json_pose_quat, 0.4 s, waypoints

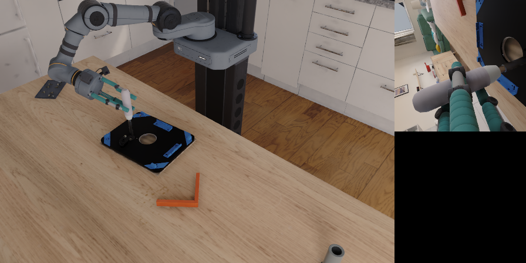R 534 88 922, -32 90 -28, 55 -6 -83, 45. Base. Camera 1132 963 1651, -57 -52 -64, -67 74 0
{"arm": {"position": [0.534, 0.088, 0.922], "rotation": [0.597, -0.726, -0.337, -0.054], "gripper": 0.045}, "base": [0.000, 0.000, 0.000]}

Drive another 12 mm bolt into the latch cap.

{"arm": {"position": [0.534, 0.088, 0.916], "rotation": [0.596, -0.727, -0.338, -0.051], "gripper": 0.030}}
